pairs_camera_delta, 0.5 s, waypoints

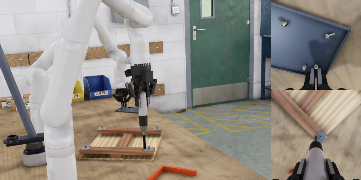R 26 41 1455, 5 97 22, 82 -17 54, 32. L -68 82 2276, 9 89 45, -99 3 14, 2. Camera 584, -5 -98 -21

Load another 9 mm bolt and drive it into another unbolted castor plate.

R: position x=-1 y=+6 z=+1 grip=-32 | L: position x=-9 y=-39 z=-57 rotation rx=-6.2 ry=-3.9 rz=-2.3 grip=-1
